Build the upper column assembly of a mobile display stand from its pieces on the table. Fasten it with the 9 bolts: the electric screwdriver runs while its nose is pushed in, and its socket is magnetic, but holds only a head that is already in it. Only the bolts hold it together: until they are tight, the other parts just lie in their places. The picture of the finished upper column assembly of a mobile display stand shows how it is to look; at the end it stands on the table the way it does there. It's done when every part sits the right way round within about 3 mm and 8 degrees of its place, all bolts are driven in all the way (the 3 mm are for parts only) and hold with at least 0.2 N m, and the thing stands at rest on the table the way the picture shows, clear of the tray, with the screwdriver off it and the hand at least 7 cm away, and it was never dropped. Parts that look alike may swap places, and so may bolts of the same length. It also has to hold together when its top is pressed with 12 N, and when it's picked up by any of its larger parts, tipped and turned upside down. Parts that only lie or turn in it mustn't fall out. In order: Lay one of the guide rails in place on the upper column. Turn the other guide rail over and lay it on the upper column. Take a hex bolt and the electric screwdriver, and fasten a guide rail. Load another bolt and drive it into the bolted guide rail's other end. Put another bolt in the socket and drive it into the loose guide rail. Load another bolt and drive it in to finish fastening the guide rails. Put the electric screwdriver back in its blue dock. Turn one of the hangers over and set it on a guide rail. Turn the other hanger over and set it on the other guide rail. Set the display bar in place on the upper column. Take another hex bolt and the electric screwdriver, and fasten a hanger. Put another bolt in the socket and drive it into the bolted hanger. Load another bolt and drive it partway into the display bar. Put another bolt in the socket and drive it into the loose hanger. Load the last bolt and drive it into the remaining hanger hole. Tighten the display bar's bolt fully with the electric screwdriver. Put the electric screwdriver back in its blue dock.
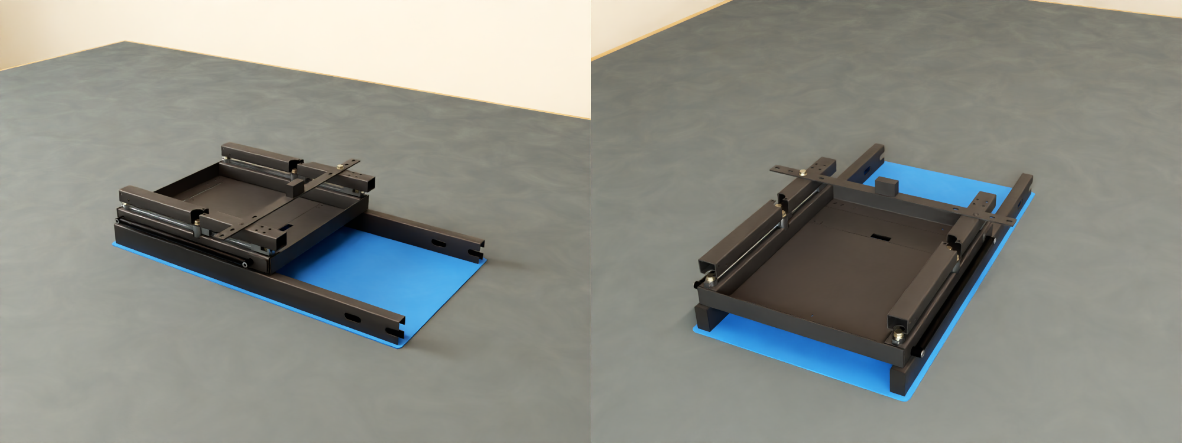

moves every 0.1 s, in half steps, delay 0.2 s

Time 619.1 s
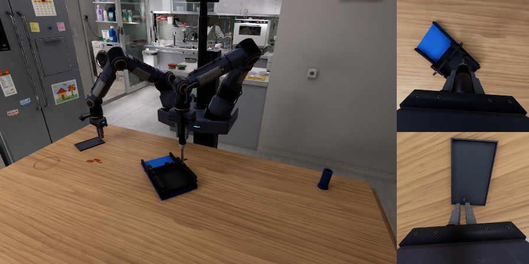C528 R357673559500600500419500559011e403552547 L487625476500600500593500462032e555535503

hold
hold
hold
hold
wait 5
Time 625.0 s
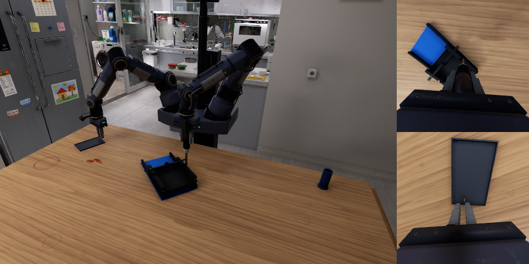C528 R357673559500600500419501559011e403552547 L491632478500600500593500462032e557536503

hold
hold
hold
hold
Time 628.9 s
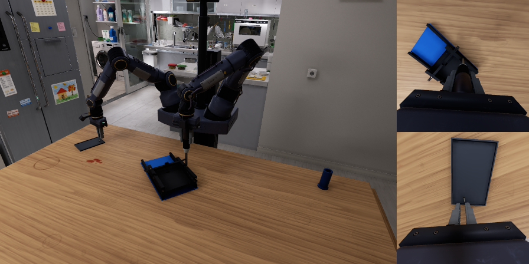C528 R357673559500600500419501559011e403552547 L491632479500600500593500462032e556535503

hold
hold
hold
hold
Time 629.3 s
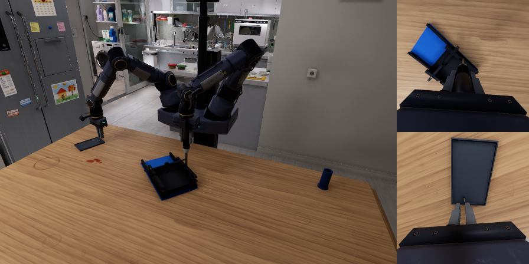C528 R357673559500600500419501559011e403552547 L491632479500600500593500462032e556536502

L502498501
L502496499
L500494500
hold
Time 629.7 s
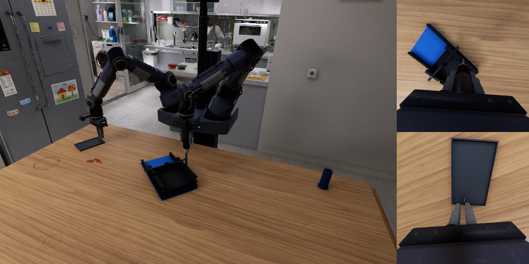C528 R357673559500600500419501559011e403552547 L491632478500600500593500462032e556535503

hold
L502496501
hold
hold
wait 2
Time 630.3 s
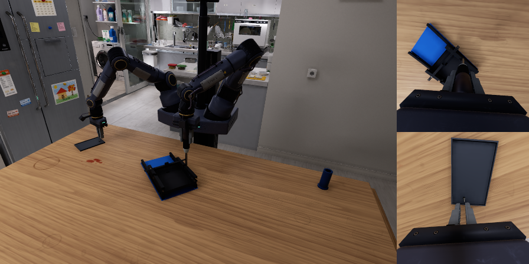C528 R357673559500600500419501559011e403552547 L491632478500600500593500462032e556535503

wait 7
L501498502
L501500502
hold
L502502501
hold
L502504501
L504504501
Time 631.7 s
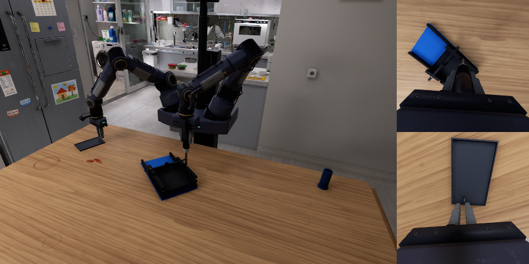C528 R357673559500600500419501559011e403552547 L491632478500600500593500462032e556535502

hold
hold
hold
hold
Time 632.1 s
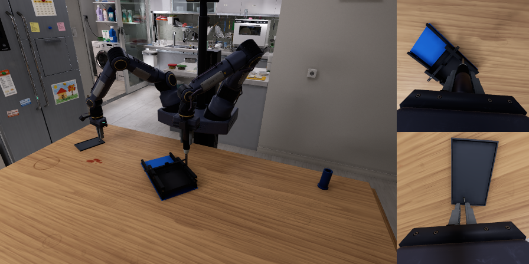C528 R357673559500600500419501559011e403552547 L491633478500600500593500462032e556536502

hold
hold
hold
hold
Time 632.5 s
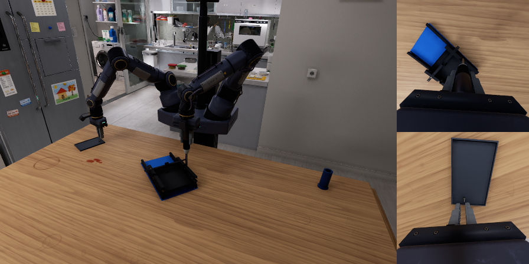C528 R357673559500600500419501559011e403552547 L491633478500600500593500462032e556536502

hold
hold
hold
hold
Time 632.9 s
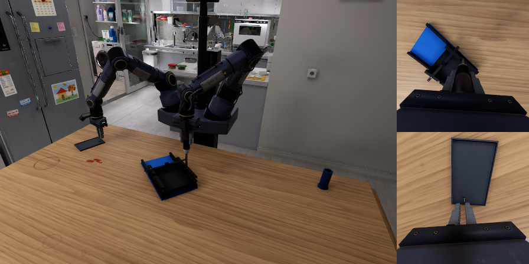C528 R357673559500600500419501559011e403552547 L491633478500600500593500462032e556536502

hold
hold
L500496500
hold
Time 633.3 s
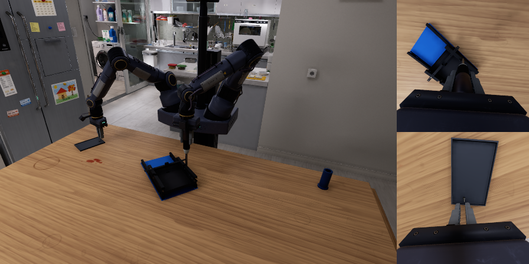C528 R357673559500600500419501559011e403552547 L491633478500600500593500462032e556536502

L500498500
hold
L500500500
hold
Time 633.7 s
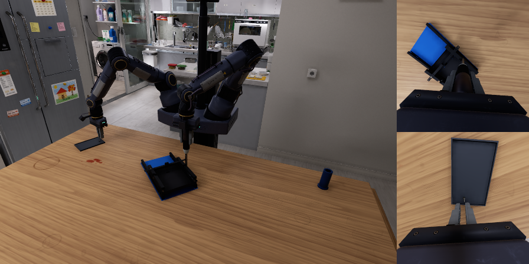C528 R357673559500600500419501559011e403552547 L491633478500600500593500462032e556536502

L500500500
L502500501
L502500501
L502500501
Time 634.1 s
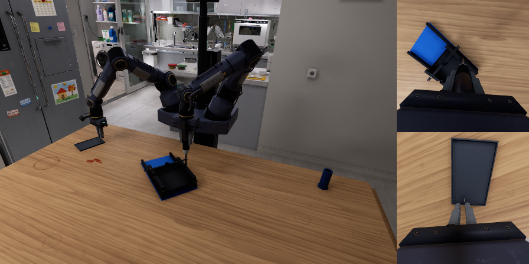C528 R357673559500600500419501559011e403552547 L491633478500600500593500462032e555536502

L502500501
L503502503
hold
hold
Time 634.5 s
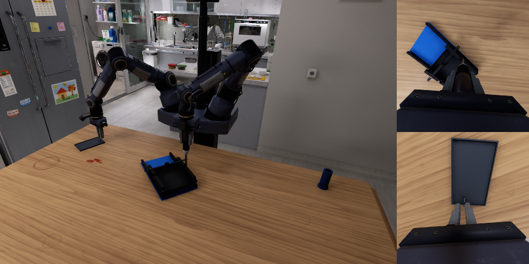C528 R357673559500600500419501559011e403552547 L491634478500600500593500462032e556536502

hold
hold
hold
hold
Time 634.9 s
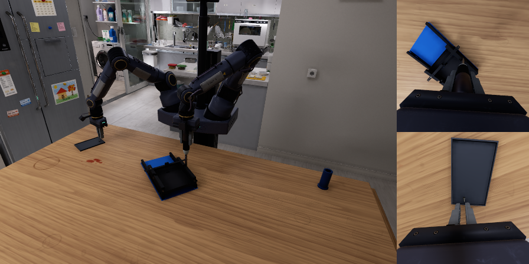C528 R357673559500600500419501559011e403552547 L491634478500600499593500462032e556536502

hold
hold
hold
hold
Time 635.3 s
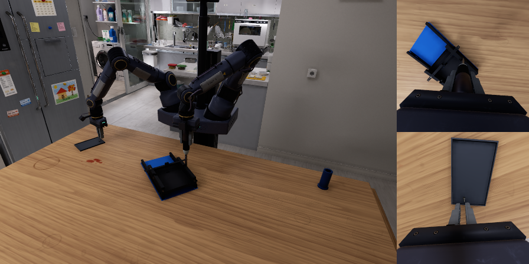C528 R357673559500600500419501559011e403552547 L491634478500600499593500462032e556536502

L502504501
L503506503
hold
hold
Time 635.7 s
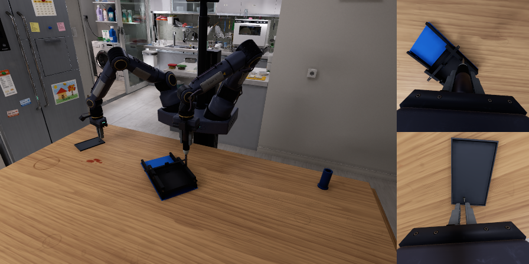C528 R357673559500600500419501559011e403552547 L491634478500600499593500462032e556536502

hold
L503506503
hold
hold
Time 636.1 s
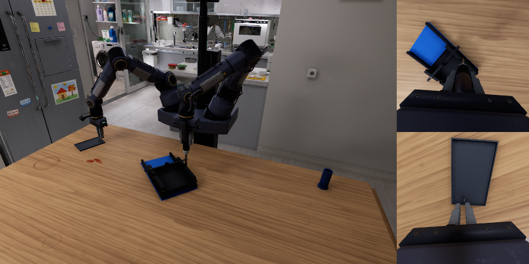C528 R357673559500600500419501559011e403552547 L491634478500600499593500462032e555536502

hold
L502506501
hold
hold
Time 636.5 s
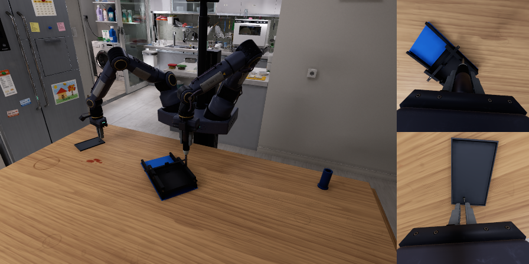C528 R357673559500600500419501559011e403552547 L491634478500600499593500462032e555536502

hold
L503506503
hold
hold
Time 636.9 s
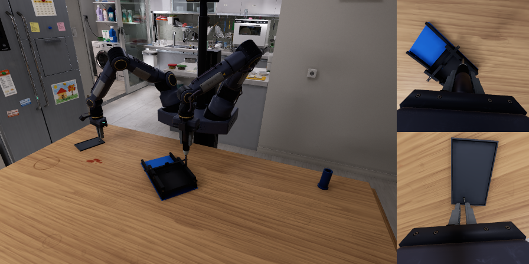C528 R357673559500600500419501559011e403552547 L491634478500600499593500462032e555536502

hold
Le462470527
hold
hold
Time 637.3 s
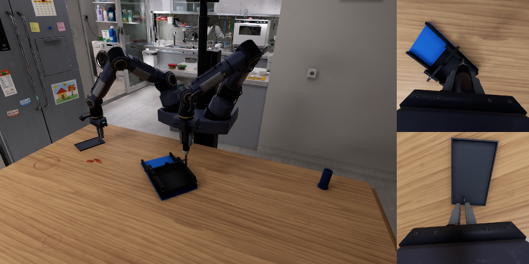C528 R357673559500600500419501559011e403552547 L491635478500600499593500462032e553534503

L503508503
hold
hold
hold
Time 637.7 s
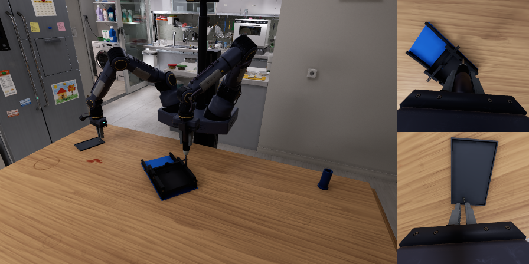C528 R357673559500600500419501559011e403552547 L491635478500600499593500462032e551532505

hold
hold
hold
L503506503
